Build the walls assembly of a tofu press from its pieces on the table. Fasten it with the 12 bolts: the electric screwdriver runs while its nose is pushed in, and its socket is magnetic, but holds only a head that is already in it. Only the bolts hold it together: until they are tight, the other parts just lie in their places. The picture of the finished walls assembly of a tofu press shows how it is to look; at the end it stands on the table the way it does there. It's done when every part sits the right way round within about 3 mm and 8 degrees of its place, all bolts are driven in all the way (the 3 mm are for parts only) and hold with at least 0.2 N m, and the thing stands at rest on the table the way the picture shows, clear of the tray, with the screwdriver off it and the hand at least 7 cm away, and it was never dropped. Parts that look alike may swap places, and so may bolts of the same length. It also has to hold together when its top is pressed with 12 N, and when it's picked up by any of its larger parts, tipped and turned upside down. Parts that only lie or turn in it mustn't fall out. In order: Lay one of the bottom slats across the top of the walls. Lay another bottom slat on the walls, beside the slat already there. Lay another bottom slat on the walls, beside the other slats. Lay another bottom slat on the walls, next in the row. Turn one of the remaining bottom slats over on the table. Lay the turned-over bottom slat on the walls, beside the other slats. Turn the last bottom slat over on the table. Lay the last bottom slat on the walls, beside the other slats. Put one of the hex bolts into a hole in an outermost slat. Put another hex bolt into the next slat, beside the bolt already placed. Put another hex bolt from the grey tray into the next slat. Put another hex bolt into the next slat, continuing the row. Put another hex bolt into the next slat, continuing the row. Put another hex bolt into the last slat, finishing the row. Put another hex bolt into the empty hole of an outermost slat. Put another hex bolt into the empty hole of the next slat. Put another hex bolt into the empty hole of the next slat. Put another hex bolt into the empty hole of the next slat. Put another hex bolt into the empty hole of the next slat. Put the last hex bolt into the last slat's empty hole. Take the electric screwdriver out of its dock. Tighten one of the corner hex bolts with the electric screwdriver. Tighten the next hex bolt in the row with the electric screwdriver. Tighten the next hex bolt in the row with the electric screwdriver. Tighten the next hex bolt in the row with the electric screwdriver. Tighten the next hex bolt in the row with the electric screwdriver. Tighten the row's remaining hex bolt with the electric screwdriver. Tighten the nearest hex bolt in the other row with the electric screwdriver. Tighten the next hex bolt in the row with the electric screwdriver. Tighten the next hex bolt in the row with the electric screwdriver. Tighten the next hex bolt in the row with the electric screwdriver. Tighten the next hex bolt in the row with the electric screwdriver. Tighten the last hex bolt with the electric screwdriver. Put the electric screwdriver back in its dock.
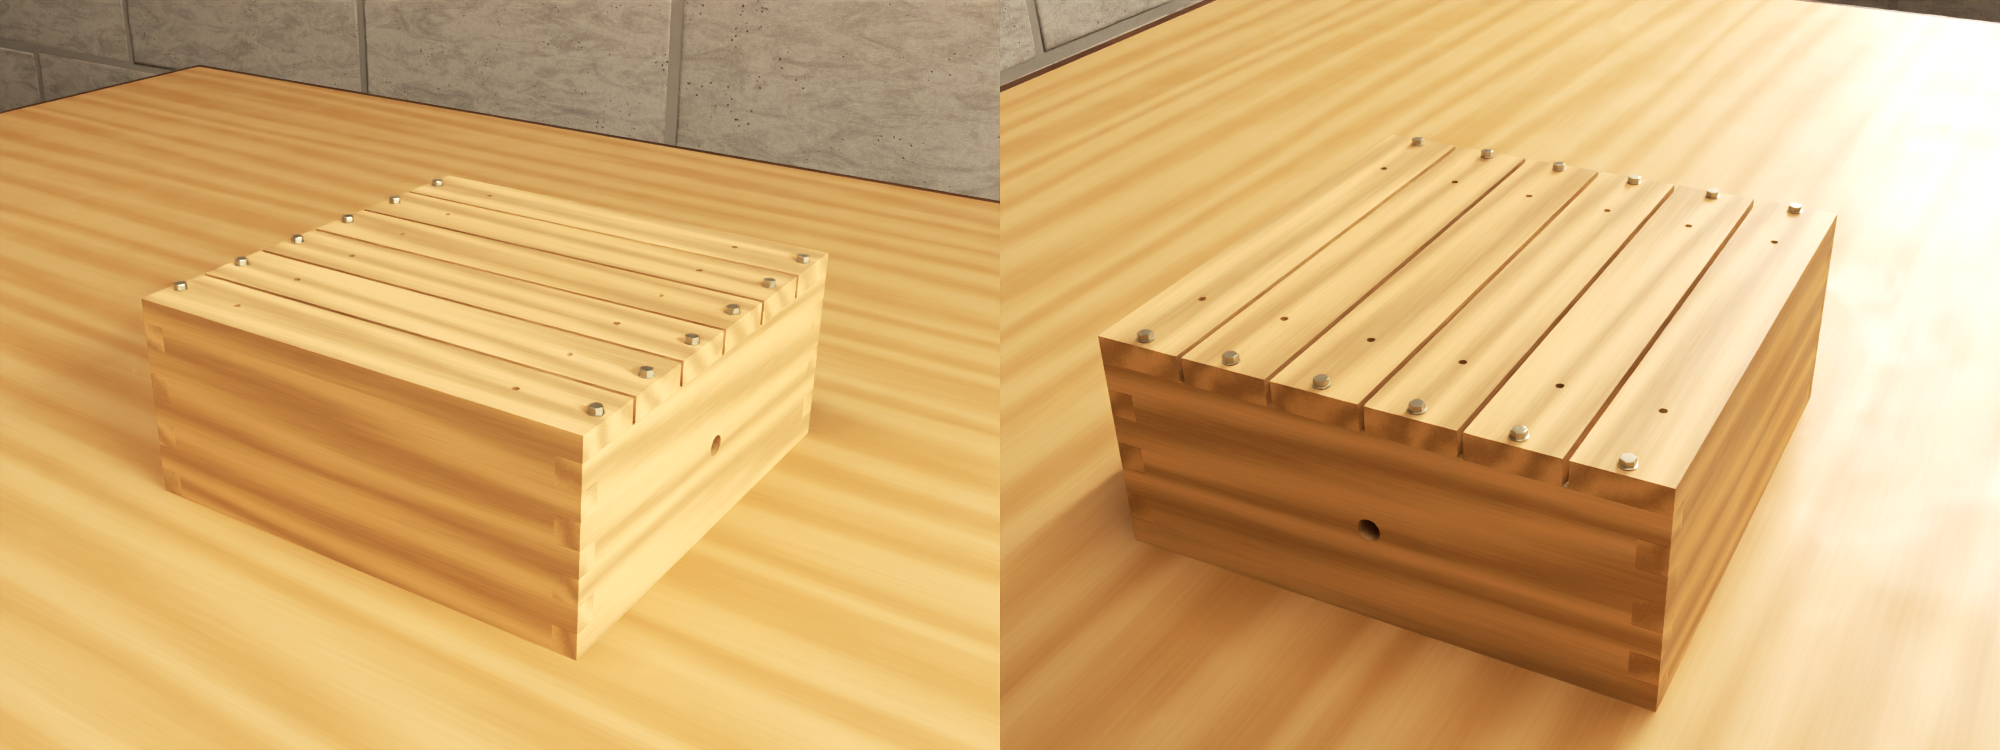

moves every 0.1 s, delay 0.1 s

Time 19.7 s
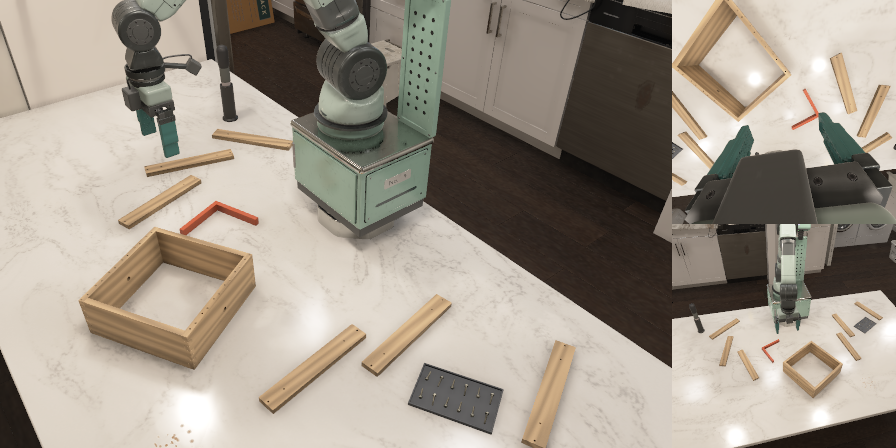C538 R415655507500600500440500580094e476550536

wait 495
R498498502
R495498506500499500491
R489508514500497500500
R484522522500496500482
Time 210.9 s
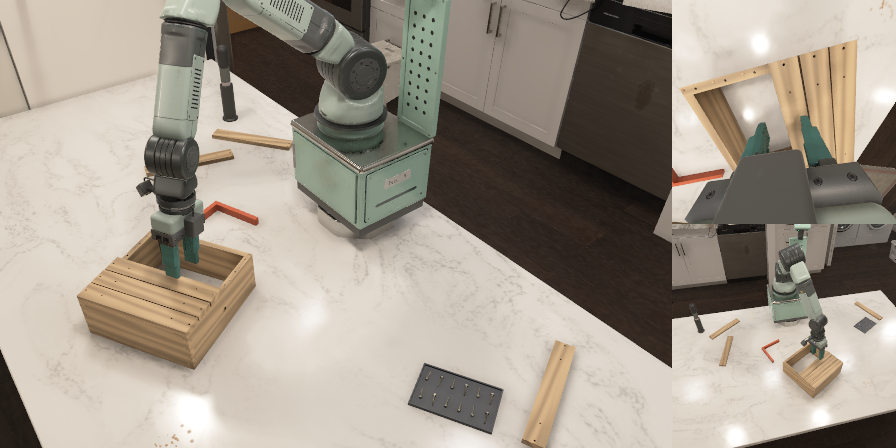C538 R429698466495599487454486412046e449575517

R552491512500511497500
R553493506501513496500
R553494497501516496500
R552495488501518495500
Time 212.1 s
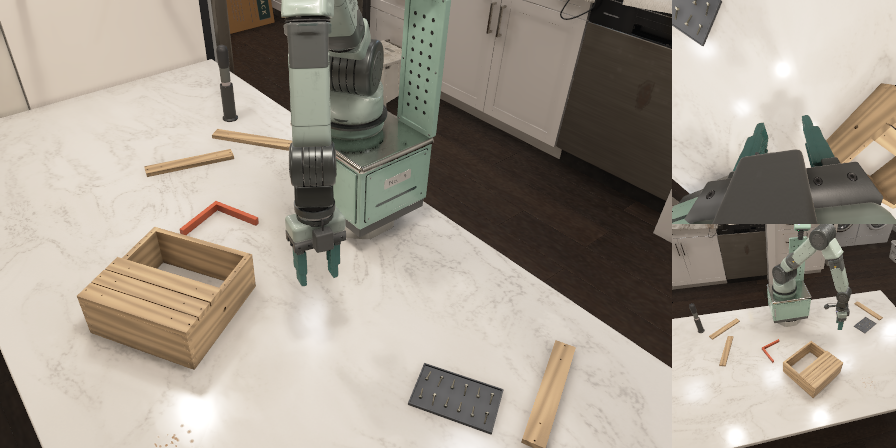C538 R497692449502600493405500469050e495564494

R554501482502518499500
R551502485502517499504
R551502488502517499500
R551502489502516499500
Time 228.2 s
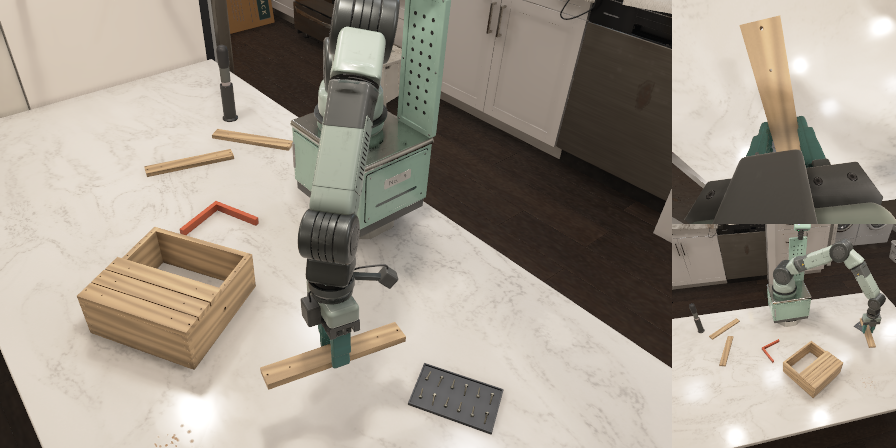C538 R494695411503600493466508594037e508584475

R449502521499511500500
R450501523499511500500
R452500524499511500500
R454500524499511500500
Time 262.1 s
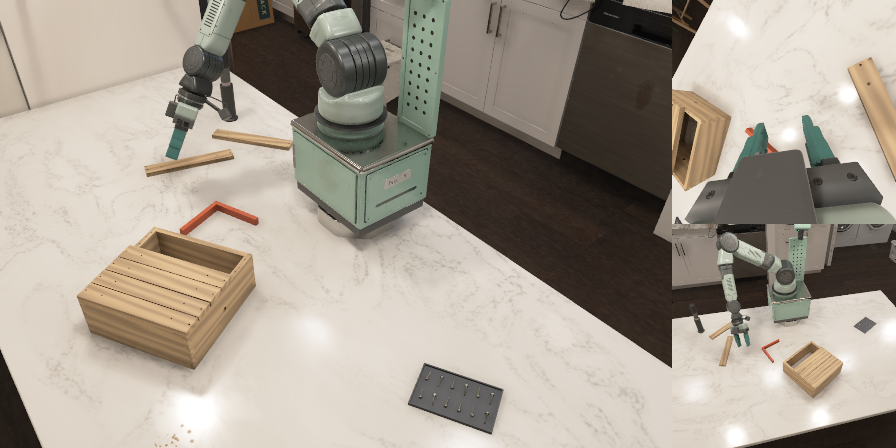C538 R402700571461583460481535592050e468586618

R517518548504497513500
R520518546505497513500
R521518544507497512500
R524519545508498512500
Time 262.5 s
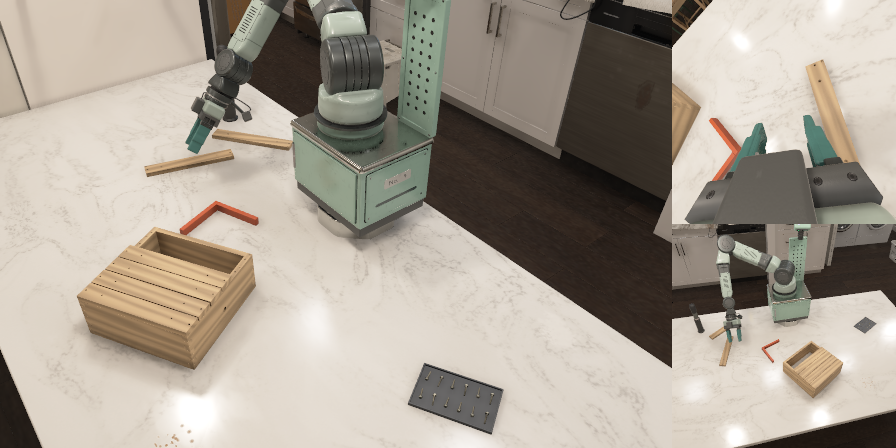C538 R411709594446576464469522593054e494604637

R526520543508498512503
R526520537508499511500
R523518528507499509500
R516516518505499506494
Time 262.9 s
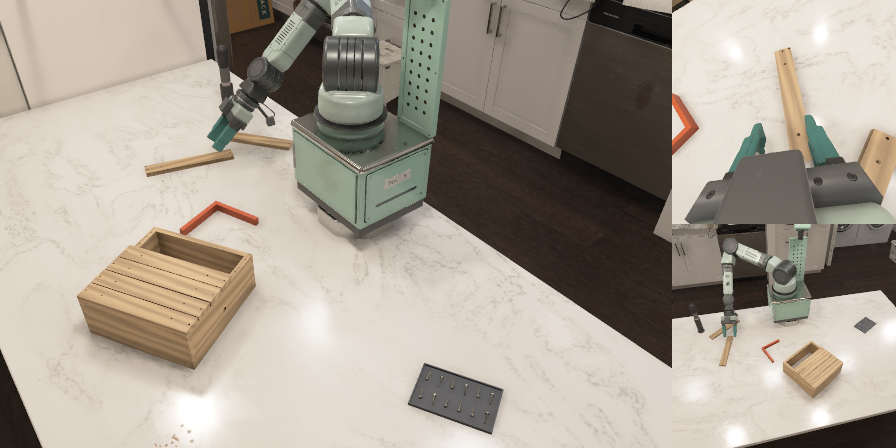C538 R420716609436571470465507593057e513616642

R509513509503500503500
R504508504
R501503501500500500505
hold
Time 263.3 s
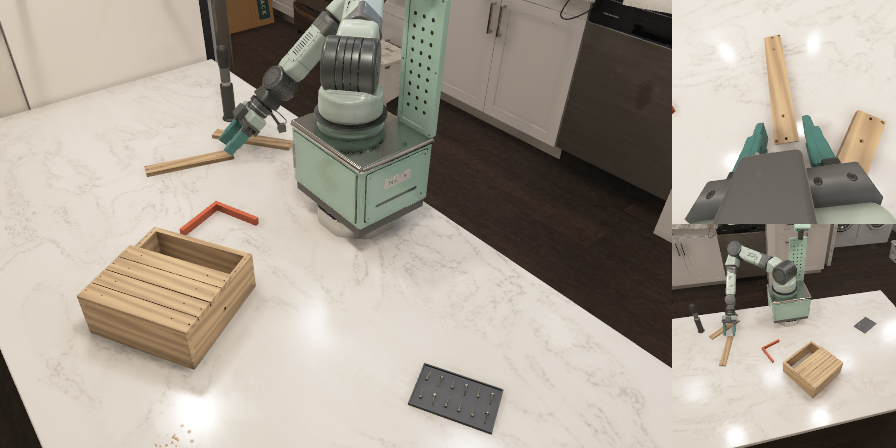C538 R425721614432568474464500593051e522624642

R500500499500500500500
hold
R500500500
hold
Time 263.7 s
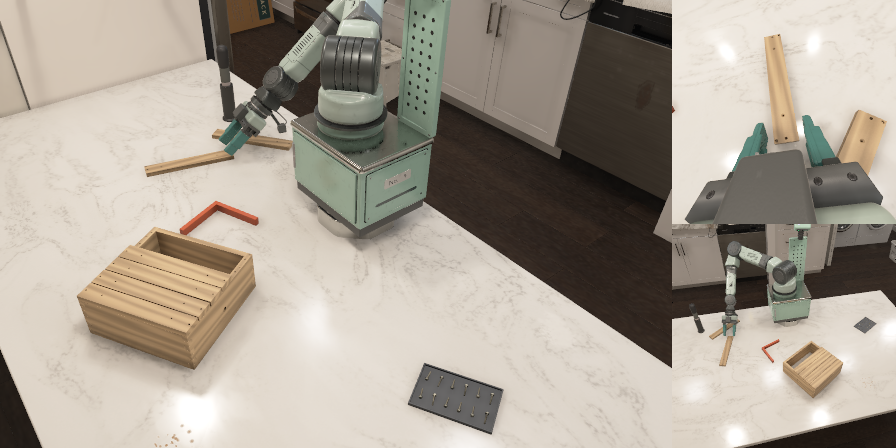C538 R425721614432568473464500593051e522624642

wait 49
R500500500500500500497
R500504500
R500508501500500500497
R500510500
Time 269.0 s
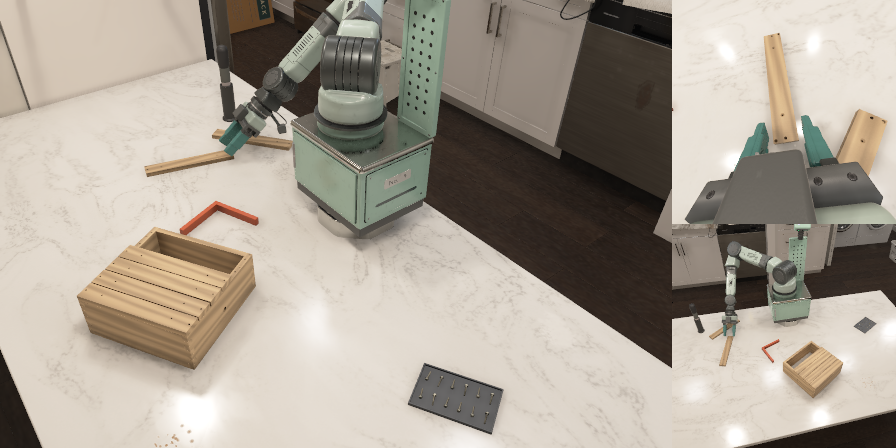C538 R425723614432568473464500593046e522625642

R500510499
R501508499
R501505500
R501502500
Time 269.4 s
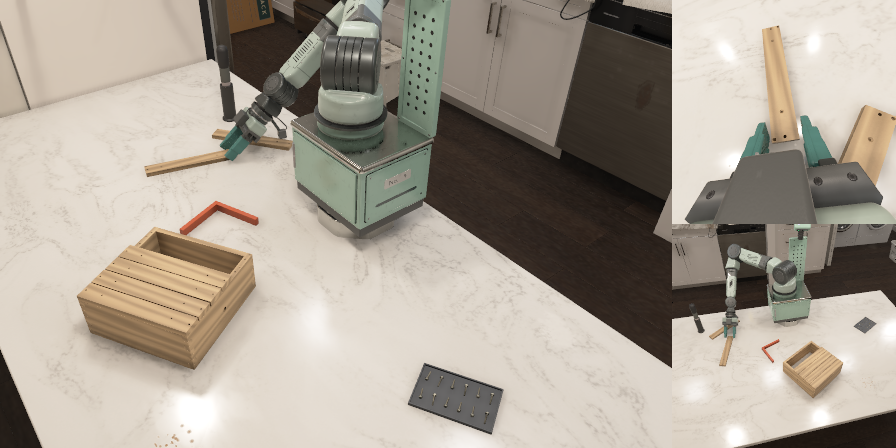C538 R425726614432568473464500593046e522629643

hold
hold
R500501500500500500497
hold
R500500500500500500497
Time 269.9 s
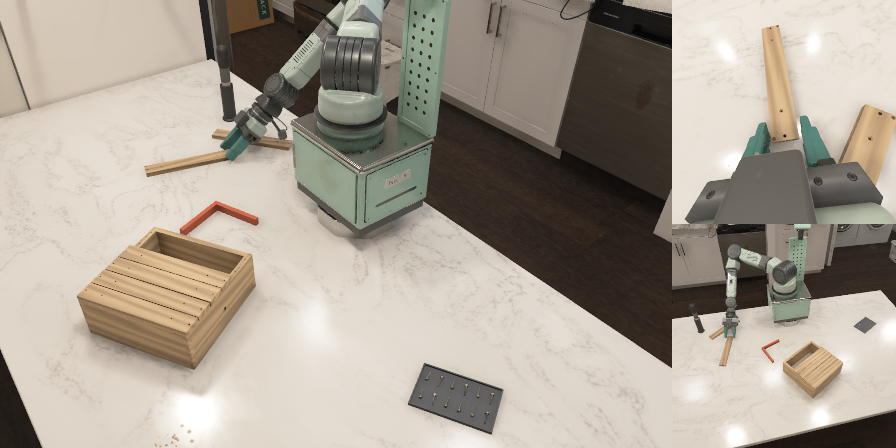C538 R425726614432568474464500593043e522629643

hold
R500500500500500500497
hold
R500500500500500500497
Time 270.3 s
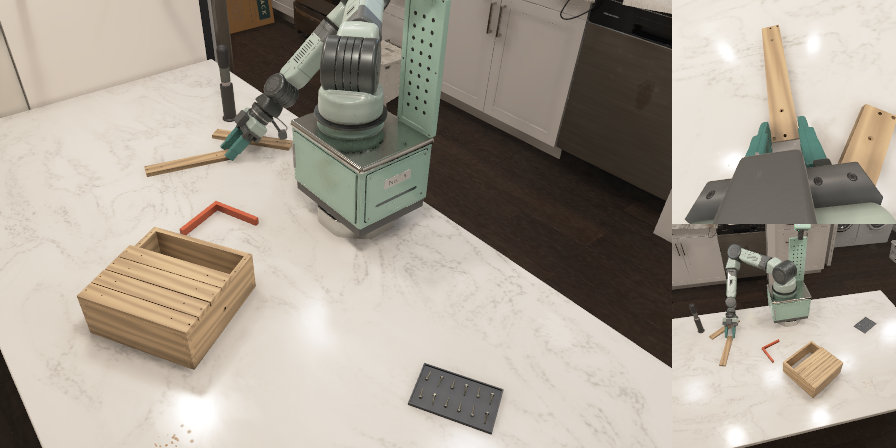C538 R426726614432568474464500593037e522629643

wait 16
R500497500501500499500
R501490500501500497500
R502480501502500494500
R503471502504500490500
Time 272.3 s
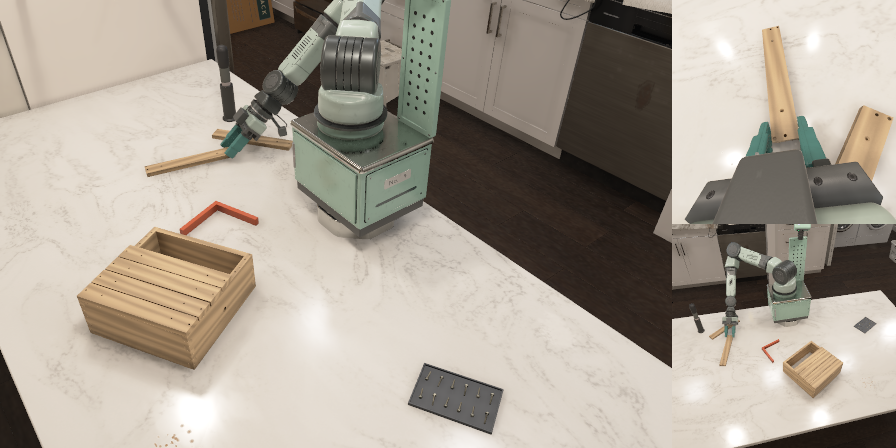C538 R426724614434570474464500593037e520625642

R504465501505500487500
R505462500506500484500
R505461499507500482500
R504464500507500482500
